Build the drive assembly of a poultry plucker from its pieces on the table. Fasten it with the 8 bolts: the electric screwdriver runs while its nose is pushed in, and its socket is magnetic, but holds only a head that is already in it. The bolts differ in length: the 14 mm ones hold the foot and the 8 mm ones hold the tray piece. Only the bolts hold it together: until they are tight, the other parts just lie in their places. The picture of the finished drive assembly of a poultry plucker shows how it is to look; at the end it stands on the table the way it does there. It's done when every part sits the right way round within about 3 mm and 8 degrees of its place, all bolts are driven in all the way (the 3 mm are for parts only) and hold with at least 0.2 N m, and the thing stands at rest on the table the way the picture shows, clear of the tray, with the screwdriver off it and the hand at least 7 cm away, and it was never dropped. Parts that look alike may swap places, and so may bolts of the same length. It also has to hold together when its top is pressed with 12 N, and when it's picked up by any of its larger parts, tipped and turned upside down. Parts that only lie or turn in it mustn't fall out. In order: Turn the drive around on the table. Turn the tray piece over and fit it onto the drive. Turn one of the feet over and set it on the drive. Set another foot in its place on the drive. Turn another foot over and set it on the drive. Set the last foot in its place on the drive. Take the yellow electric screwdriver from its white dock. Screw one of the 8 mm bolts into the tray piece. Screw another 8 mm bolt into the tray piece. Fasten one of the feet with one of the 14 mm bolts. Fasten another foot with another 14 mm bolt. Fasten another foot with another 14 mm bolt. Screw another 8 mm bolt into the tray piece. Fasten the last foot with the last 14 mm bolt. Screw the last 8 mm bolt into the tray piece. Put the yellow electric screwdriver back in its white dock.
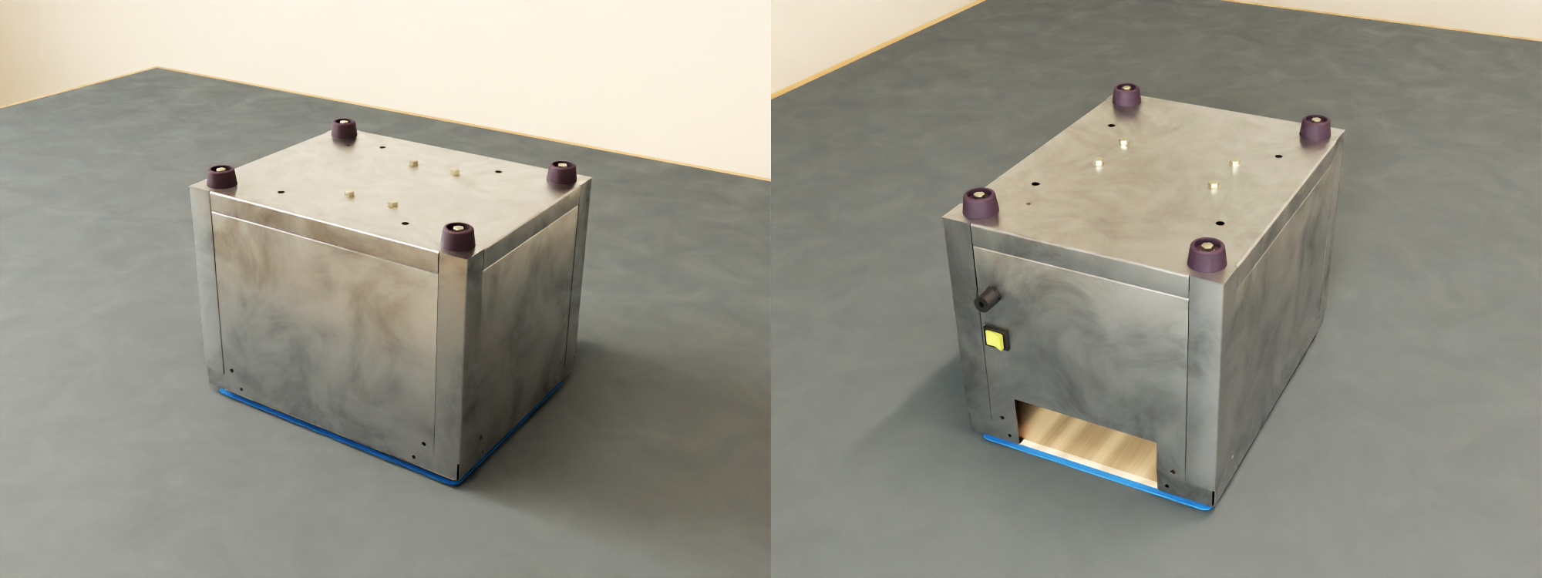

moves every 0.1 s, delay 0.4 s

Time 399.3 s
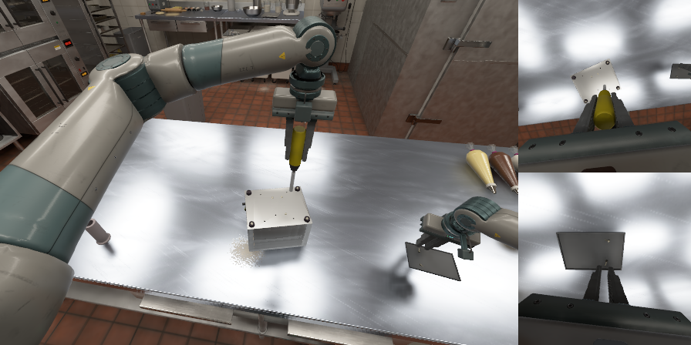C544 R639680345510597522410499544015e656582255 L521594362501600500599499485032e438542348

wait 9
R499499499500500500497
R499501498500501500500
R498502498500501499497
R498503498500502499500
R497502499
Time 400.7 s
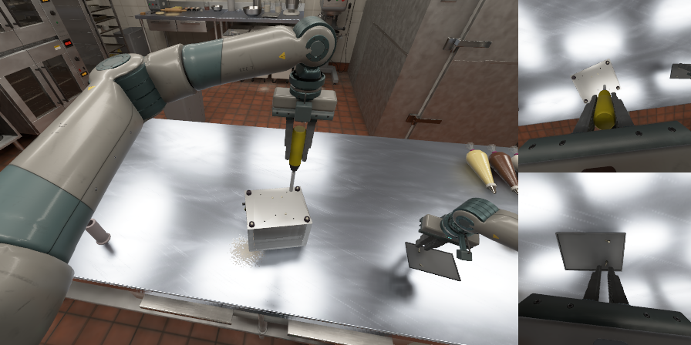C544 R639681345510597522410500544015e656582256 L521594362501600500599499485032e439542348

R498502499
R499502499
R499502499
R499502499
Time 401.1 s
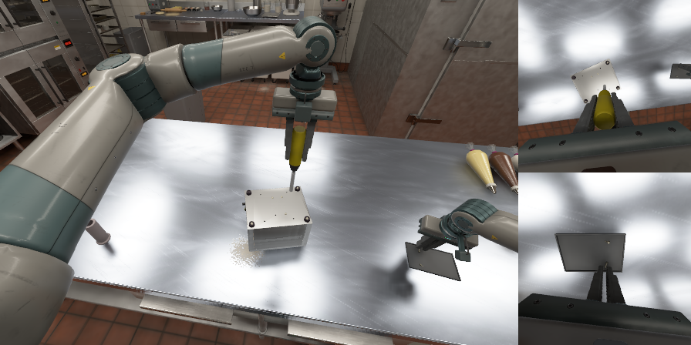C544 R639682345511597522411500545008e655583256 L521594362501600500599499485032e438542348

R499502499
R499502499
hold
R499501500
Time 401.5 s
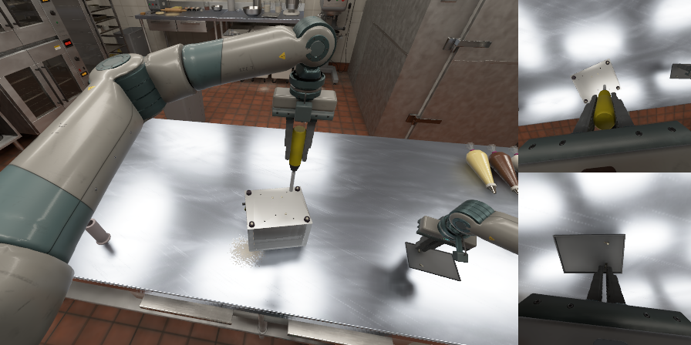C544 R638683345511597521411500546008e655584256 L521594362501600500599499485032e439542348

R499501500
R499498499
hold
hold
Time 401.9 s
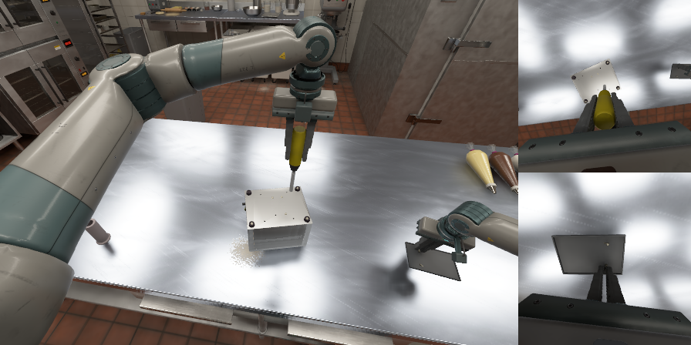C544 R638684345511597522411500545008e655584256 L521594362501600500599499485032e439542348

hold
hold
hold
hold
hold
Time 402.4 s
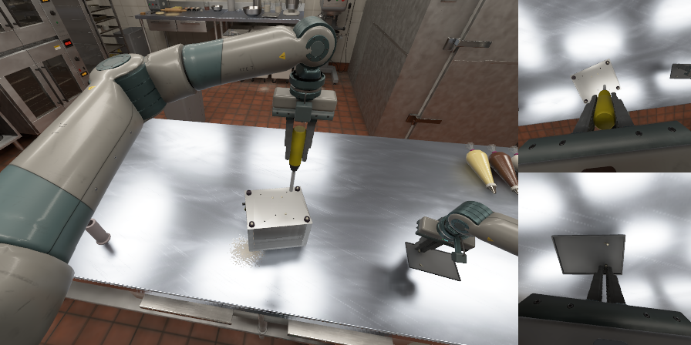C544 R638684345511597521411500545008e655584256 L521594361501600500599500485032e439542347

hold
hold
hold
hold
hold
R499499499500500500497
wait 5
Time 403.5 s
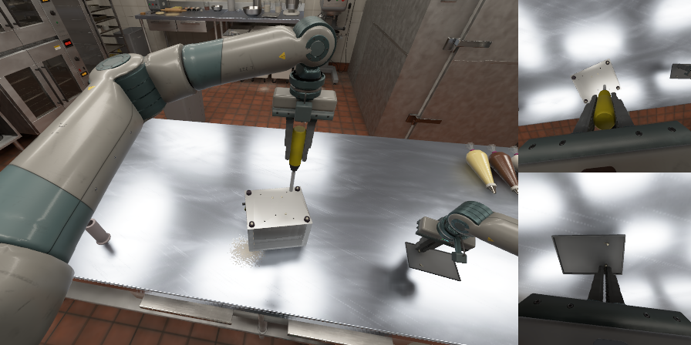C544 R638684345511597521411500546002e655584256 L521594362501600500599499485032e439542348

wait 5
R498498500500500500497
R498495500
R494491500500501502500
R486485500498504505500
R474480501496507509500
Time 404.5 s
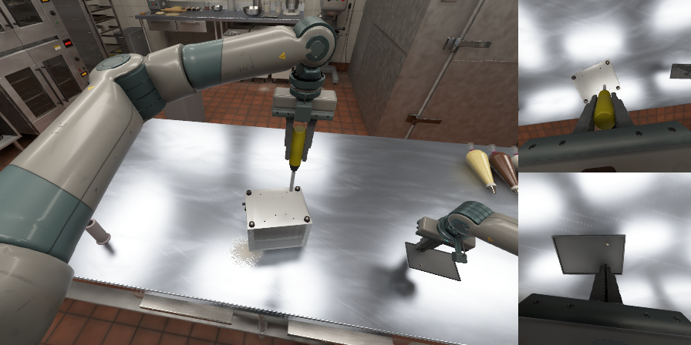C544 R638684345511597521411500546002e655584256 L521594362501600500599499485032e439542348

R458477503492511515500
R445475504490514520500
R435475504488517523500
R428473505487519526500
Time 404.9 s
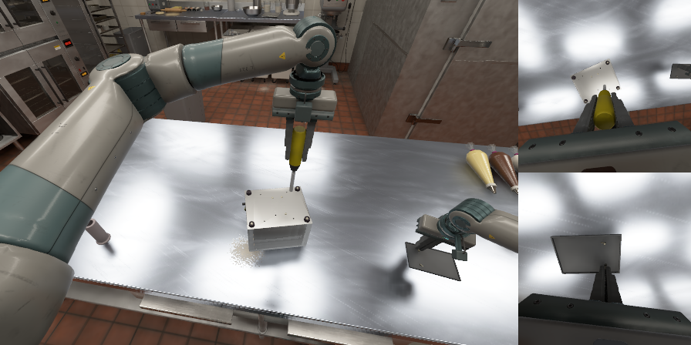C544 R635680345508598519413497549002e655583257 L521594362501600500599500485032e438542348

R425473505486520527500
R423472507486520527500
R423471508486520527500
R423470508486520527500
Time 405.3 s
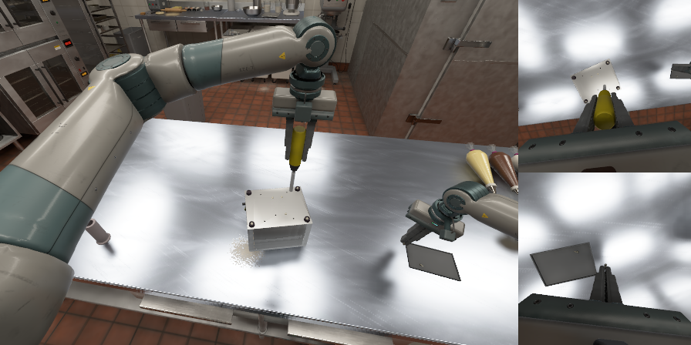C544 R616673347487599508425485564002e652584264 L521594362501600500599500485032e439542347

R424470509486520528500e485513519
R425470510486520528500
R426470511487520528500
R426470511487521527500
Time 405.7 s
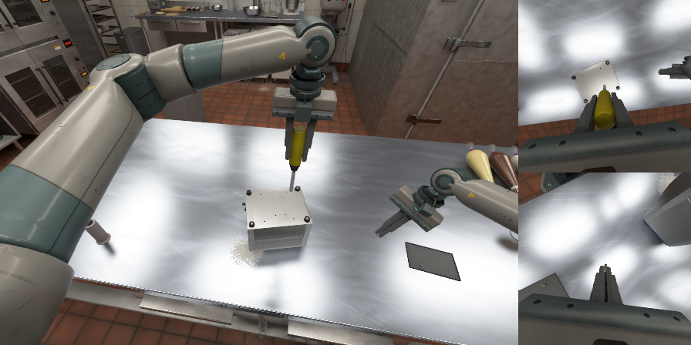C544 R592664349459591499448477582002e647587271 L521594361501600500599499485032e439542347

R427470511487521527500 L499498499
R427471511486520527500 L500499499
R428471511487520527500 L503500498
R431472511488519526500 L506503498
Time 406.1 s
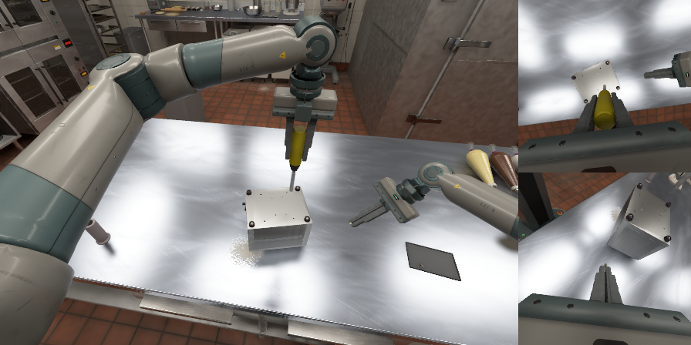C544 R568654353433574499475479595002e643592275 L522594361501600500599499485032e439542347

R438476510490517522500 L508506497
R447480509492513517500 L510509497
R460486507495508511500 L509510497
R472491505497505507500 L507510498
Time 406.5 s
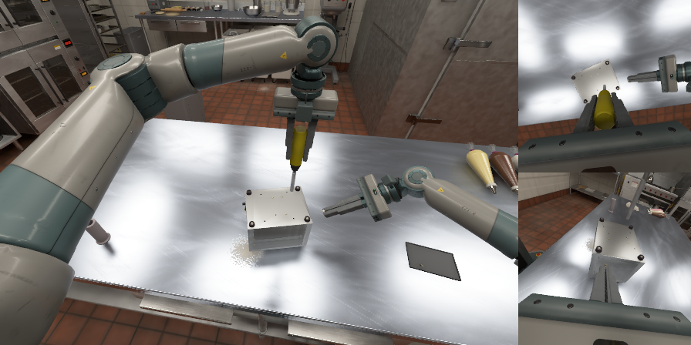C544 R544645357415552506502491600002e638600276 L523594361501600500599499485032e440542347

R483495503e493503507 L505508499
R490498501 L503506498
L501503498
L500501498
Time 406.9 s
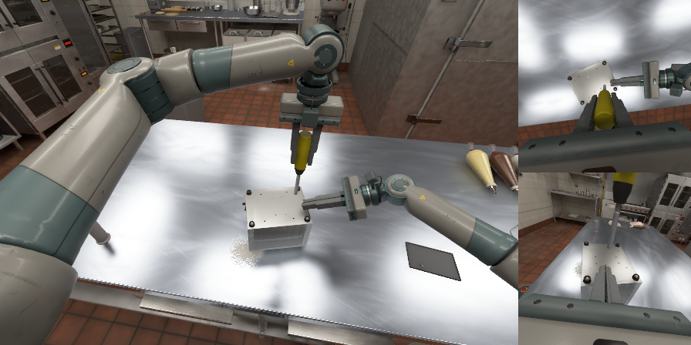C544 R530640360409539513514500599002e634606277 L526598361500600500599500485032e443544348

hold
hold
hold
hold
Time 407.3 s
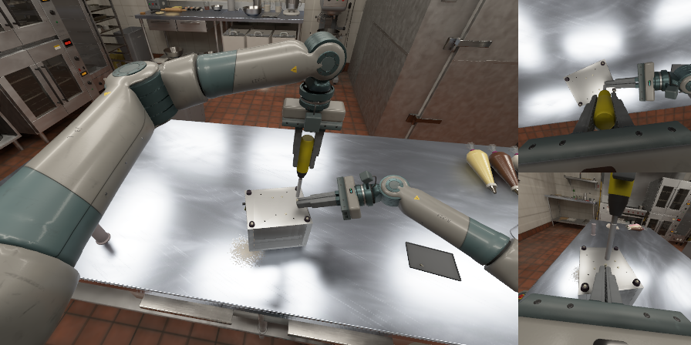C544 R528640360408537514515501599002e633606278 L527600361501600500599500485032e444545348

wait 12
L499500499
L499502498
L499505498
L499506498
R499498499 L499505499
L499503499
L499502499500503500500
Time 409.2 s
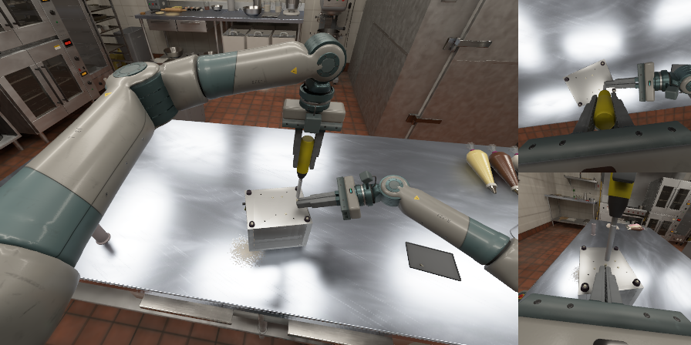C544 R528640360408538514515501599002e633606278 L527601361501600500599500485032e444546348

L499501499500509500500
L498501500500516500500
L497501499500521500500
L497501499500523500500
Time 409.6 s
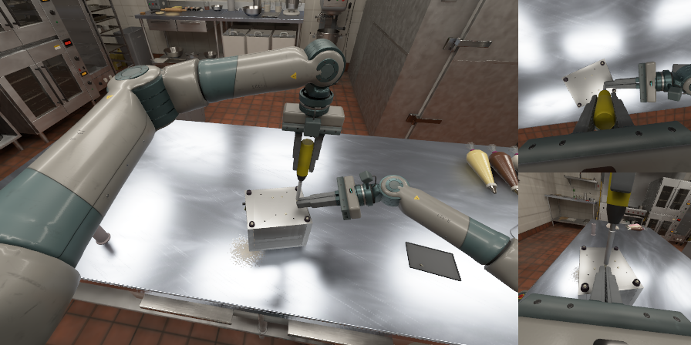C544 R528640360408538514515501599002e633606278 L527603361501600500599499485032e444547348

L497500497501523500500
L498499497501523500500
L500499497501523500500
L501500498500524500500
